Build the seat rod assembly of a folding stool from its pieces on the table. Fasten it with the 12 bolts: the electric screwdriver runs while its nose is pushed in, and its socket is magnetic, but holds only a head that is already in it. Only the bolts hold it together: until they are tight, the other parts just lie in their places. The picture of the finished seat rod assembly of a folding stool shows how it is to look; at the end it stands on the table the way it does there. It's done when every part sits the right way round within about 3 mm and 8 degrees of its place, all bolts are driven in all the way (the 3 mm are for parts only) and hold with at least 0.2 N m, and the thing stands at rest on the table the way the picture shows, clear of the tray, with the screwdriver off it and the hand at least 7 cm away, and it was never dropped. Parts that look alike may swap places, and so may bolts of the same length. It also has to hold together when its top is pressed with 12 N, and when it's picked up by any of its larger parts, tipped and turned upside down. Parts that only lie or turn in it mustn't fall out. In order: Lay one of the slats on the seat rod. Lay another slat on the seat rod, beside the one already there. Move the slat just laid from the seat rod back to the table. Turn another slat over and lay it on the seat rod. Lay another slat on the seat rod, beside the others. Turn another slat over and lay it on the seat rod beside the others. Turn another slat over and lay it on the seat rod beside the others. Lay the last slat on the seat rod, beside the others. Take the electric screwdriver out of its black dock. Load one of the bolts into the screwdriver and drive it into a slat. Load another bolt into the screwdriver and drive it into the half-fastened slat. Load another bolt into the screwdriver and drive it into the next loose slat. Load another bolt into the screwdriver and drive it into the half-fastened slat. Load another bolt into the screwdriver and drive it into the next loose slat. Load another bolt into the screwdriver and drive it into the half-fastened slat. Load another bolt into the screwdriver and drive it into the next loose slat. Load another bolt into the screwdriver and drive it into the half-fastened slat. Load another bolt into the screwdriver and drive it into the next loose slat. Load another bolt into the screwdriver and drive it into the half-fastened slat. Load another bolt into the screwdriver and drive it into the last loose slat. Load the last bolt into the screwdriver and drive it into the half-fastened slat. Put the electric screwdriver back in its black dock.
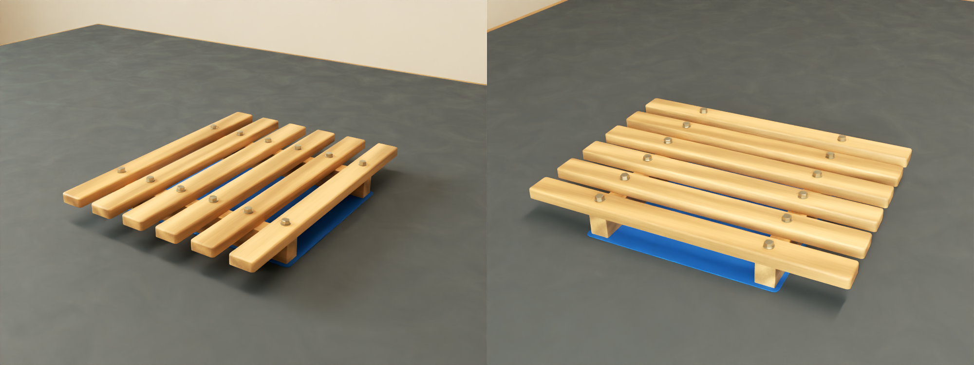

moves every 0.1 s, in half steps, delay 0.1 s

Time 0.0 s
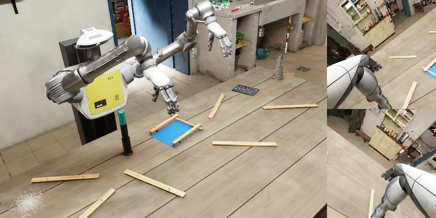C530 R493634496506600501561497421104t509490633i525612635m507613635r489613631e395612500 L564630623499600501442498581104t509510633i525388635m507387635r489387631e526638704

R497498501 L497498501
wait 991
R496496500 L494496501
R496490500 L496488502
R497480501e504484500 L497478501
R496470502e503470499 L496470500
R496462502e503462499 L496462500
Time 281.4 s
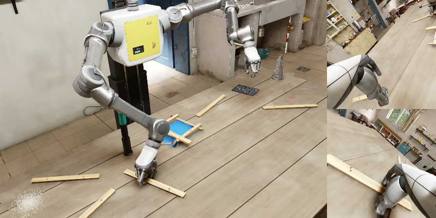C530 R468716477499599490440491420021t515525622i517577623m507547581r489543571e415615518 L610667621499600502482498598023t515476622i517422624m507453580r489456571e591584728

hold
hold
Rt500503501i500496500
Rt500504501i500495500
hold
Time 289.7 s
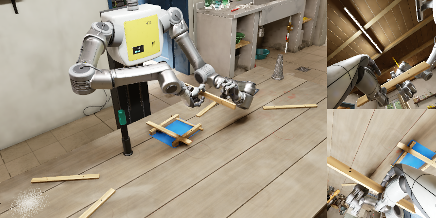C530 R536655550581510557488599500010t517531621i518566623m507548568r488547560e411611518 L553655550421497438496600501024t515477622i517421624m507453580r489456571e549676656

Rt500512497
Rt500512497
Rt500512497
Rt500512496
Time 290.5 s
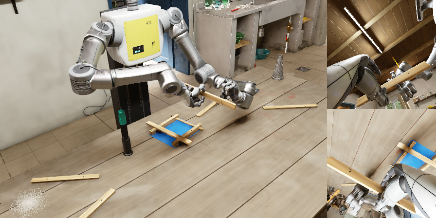C530 R536655550581510557488599500010t517531621i518566623m507548568r488547560e411611518 L553655550421497438496600501024t515477622i517421624m507453580r489456571e549676656

Rt500512497
Rt500512497
Rt500512497
Rt500512496i502489495
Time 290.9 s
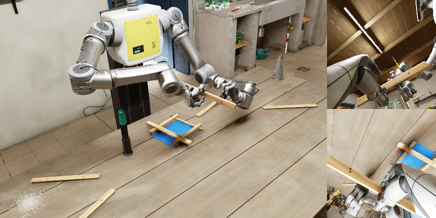C530 R536655550581510557488599500010t517531621i518566623m507548568r488547560e411611518 L553655550421497438496600501024t515477622i517421624m507453580r489456571e549676656

Rt500513496
Rt500513496
Rt500512497
Rt500512497
Rt500512497
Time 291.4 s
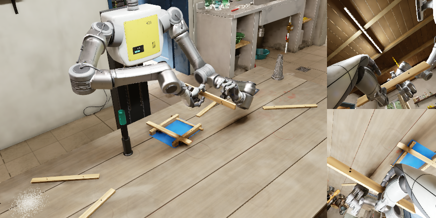C530 R536655550581510557488599500010t517531621i518566623m507548568r488547560e411611518 L553655550421497438496600501024t515477622i517421624m507453580r489456571e549676656

Rt500512496
Rt500512496
Rt500512496
Rt500512497
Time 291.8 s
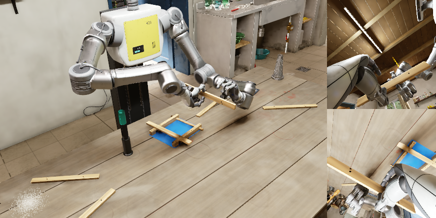C530 R536655550581510557488599500010t517531621i518566623m507548568r488547560e411611518 L553655550421497438496600501024t515477622i517421624m507453580r489456571e549676656

Rt500512497
Rt500512497
Rt500512497
Rt500512497
Rt500512496
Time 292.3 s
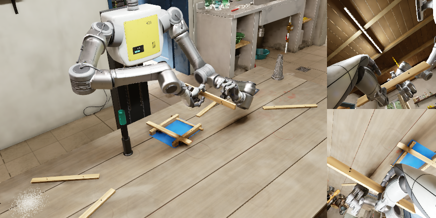C530 R536655550581510557488599500010t517531621i518566623m507548568r488547560e411611518 L553655550421497438496600501024t515477622i517421624m507453580r489456571e549676656

Rt500512496
Rt500512496
Rt500512497
Rt500512497
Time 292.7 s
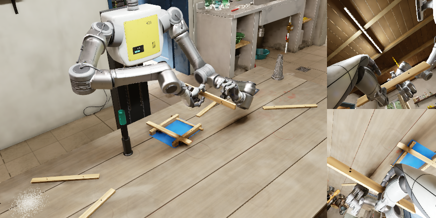C530 R536655550581510557488599500010t517531621i518566623m507548568r488547560e411611518 L553655550421497438496600501024t515477622i517421624m507453580r489456571e549676656

Rt500512497
Rt500512497
Rt500512497
Rt500512496
Rt500512496
Rt500512496
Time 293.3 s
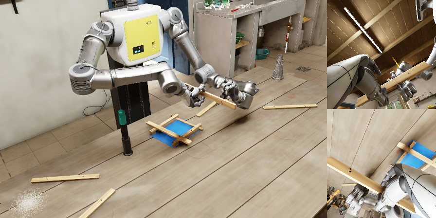C530 R536655550581510557488599500010t517531621i518566623m507548568r488547560e411611518 L553655550421497438496600501024t515477622i517421624m507453580r489456571e549676656

Rt500512497
Rt500512497
Rt500512497
Rt500512497
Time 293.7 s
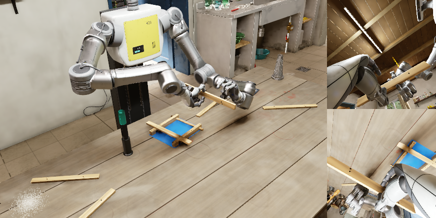C530 R536655550581510557488599500010t517531621i518566623m507548568r488547560e411611518 L553655550421497438496600501024t515477622i517421624m507453580r489456571e549676656

Rt500512497
Rt500512496
Rt500512496
Rt500512496
Rt500512497
Rt499512497
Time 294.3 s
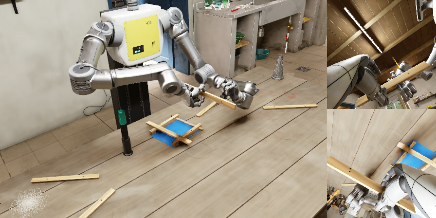C530 R536655550581510557488599500010t517531621i518566623m507548568r488547560e411611518 L553655550421497438496600501024t515477622i517421624m507453580r489456571e549676656

Rt499512497
Rt499512497
Rt500512497i502489496
Rt500512496
Rt499512496
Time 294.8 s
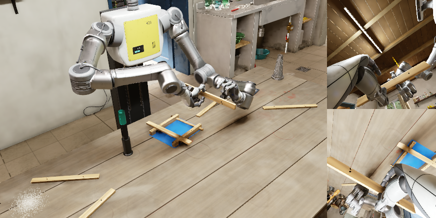C530 R536655550581510557488599500010t517531621i518566623m507548568r488547560e411611518 L553655550421497438496600501024t515477622i517421624m507453580r489456571e549676656

Rt499512496i502488495
Rt499512497
Rt499512497
Rt499512497
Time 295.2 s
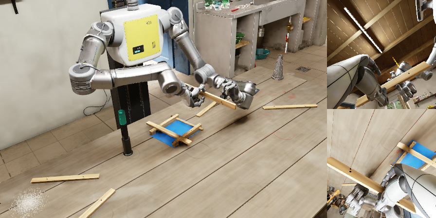C530 R536655550581510557488599500010t517532621i518567624m507548568r488547560e411611518 L553655550421497438496600501024t515477622i517421624m507453580r489456571e549676656

Rt499512497
Rt499512497
Rt499512497
Rt499512496
Rt499512496
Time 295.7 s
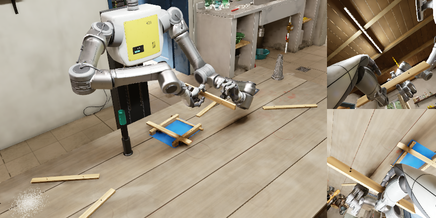C530 R536655550581510557488599500010t517532621i518567624m507548568r488547560e411611518 L553655550421497438496600501024t515477622i517421624m507453580r489456571e549676656

Rt499512496
Rt499512497
Rt499512497
Rt499512497
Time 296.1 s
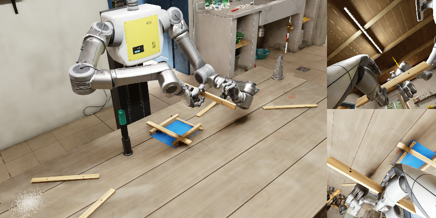C530 R536655550581510557488599500009t517532621i518567624m507548568r488547560e411611518 L553655550421497438496600501024t515477622i517421624m507453580r489456571e549676656

Rt499512496
Rt499512496
Rt499512496
Rt499511497
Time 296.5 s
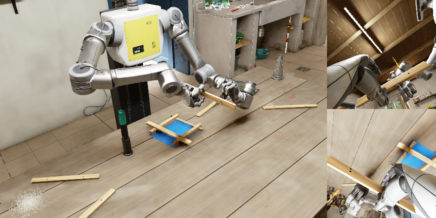C530 R536655550581510557488599500009t517532621i518567624m507548568r488547560e411611518 L553655550421497438496600501024t515477622i517421624m507453580r489456571e549676656

Rt499511497
Rt499511497
Rt499512497
Rt499512497
Rt499512497 L496496500
Rt499512496i502487494 L485494493504496498500
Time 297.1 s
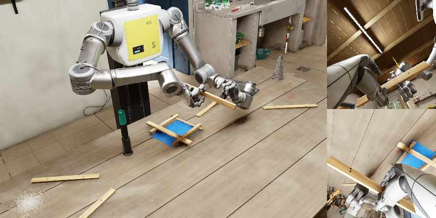C530 R536655550581510557488599500009t517532621i518567624m507548568r488547560e411611518 L553655550421497438496600501024t515477622i517421624m507453580r489456571e549676656

Rt499512496 L474494485507492497500
Rt499512496 L464492479508490498500
Rt499511497 L460490474508492498500
Rt499511497 L467494477507494497500
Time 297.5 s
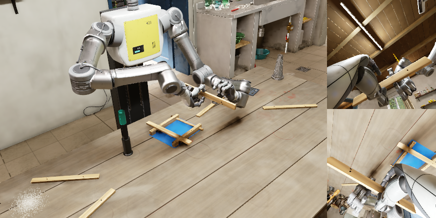C530 R536655550581510557488599500009t517532621i518567624m507548568r488547560e411611518 L547654546425502434498600506024t515477622i517421624m507453580r489456571e546678658

Rt499511497 L476498482
R501500503t499512497 L481498488
Rt499512497 L485498493
Rt499512497 L492498497
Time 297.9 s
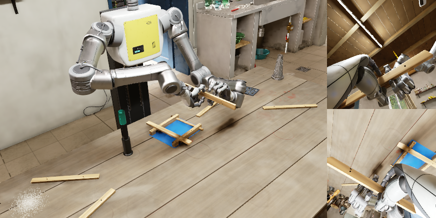C530 R536655550581510557488599500009t517532621i518567624m507548568r488547560e411611518 L542654542426504433499600508024t515477622i517421624m507453580r489456571e543679656

Rt499512496
Rt499512496
Rt499512496 Lt500498500i500502500
Rt499511497 Lt501495500i501505500
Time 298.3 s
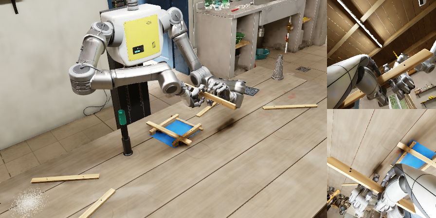C530 R536655550581510557488599500009t517532621i518567624m507548568r488547560e411611518 L541654541426504433499600508024t515477622i517421624m507453580r489456571e543679656

Rt498511497
Rt498511497 Lt501495500i501505500
Rt498512497 Lt501496500i500505500
Rt498512497 Lt501496500i500505500
